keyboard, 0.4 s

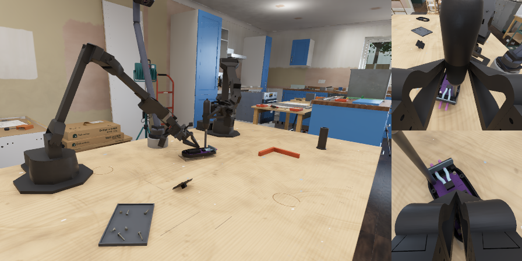R 16 291 937, 73 69 0, 0 0 -100, 0. L 56 168 983, -72 38 -59, -63 1 78, 32. Camera 337, 1 23 97, 100 -4 0

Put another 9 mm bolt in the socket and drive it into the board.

L> x5
